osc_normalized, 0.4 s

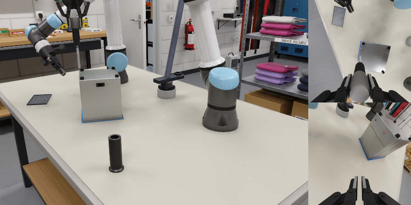R 444 -326 908, -22 72 -66, 64 62 45, 8. L 465 -42 1177, 1 1 -100, -96 28 -1, 34. Camera 964 1124 1275, -58 -74 -35, -79 62 0

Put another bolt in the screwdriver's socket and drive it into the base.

[0.215, -0.175, -0.201, -0.319, -0.477, 0.562, 0.79, 0.113, 0.267, -0.051, 0.000, 0.000, 0.000, 0.43]
